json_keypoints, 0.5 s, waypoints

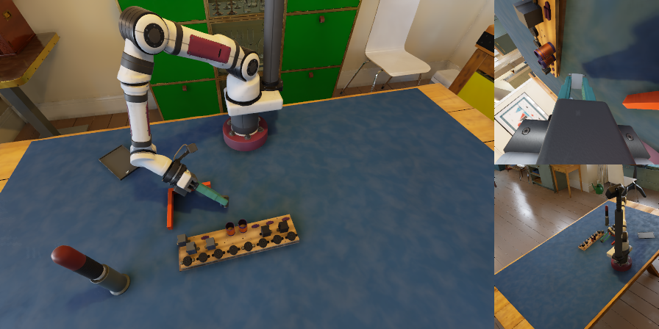R 295 -121 40, 32 72 -62, -76 -20 -62, 19. Camera 654 -95 614, -63 9 -77, 18 98 -3
{"arm": {"points": [256.9, -207.3, 114.1, 310.1, -117.1, 52.2, 280.1, -124.8, 27.7]}}

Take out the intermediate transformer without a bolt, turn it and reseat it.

{"arm": {"points": [251.7, -203.2, 107.0, 304.3, -115.9, 42.9, 286.2, -113.9, 33.9]}}
